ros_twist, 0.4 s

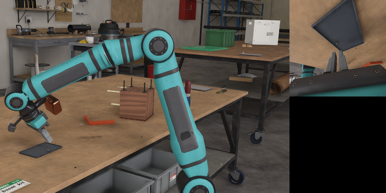R 580 297 55, -15 -53 -84, 96 -29 0, 8. Base. Camera -501 1337 555, 51 -83 -21, -85 -53 3

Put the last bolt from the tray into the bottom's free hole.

twist: {linear: {x: 0.010, y: 0.013, z: -0.040}, angular: {x: -0.59, y: 0.17, z: -0.03}}
gripper: {position: 0.009}
cmd_vel: {linear: {x: 0.000, y: 0.000}, angular: {z: 0.000}}
